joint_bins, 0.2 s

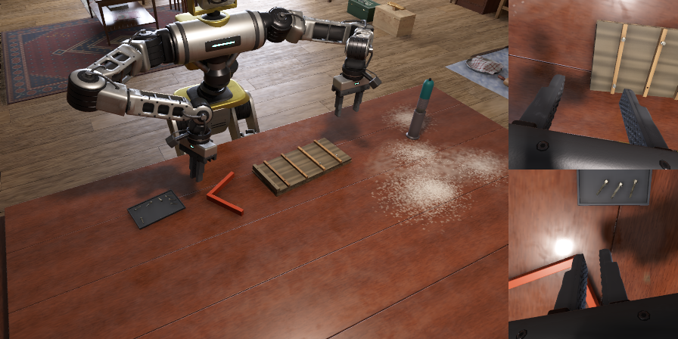R joints 98 46 -117 128 74 -80 152, 346 -199 82, 10 -19 -98, -92 -38 -2, 15. L joints 55 71 -45 121 86 -105 44, 360 320 179, 0 0 -100, 0 -100 0, 60. Torso joints 372. Base. Camera 1241 -427 880, -69 32 -65, 43 90 -1

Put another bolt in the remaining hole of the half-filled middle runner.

130 140 114 135 110 111 121 35 129 127 128 128 129 126 128 139 126 128 128 128
